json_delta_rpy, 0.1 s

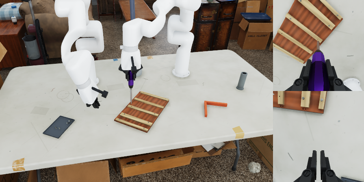R 454 -297 102, -12 29 -95, 85 -47 -25, 7. L 398 -95 222, 3 -1 -100, 0 -100 1, 27. Camera 1471 -265 861, -81 15 -56, 18 98 0

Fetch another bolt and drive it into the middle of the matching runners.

{"right": {"position": {"x": 3.6, "y": -22.6, "z": -2.2}, "rotation": {"roll": -3.4, "pitch": 1.5, "yaw": -3.3}, "grip": 0.10}, "left": {"position": {"x": 0.0, "y": 0.1, "z": 0.0}, "grip": 0.02}}
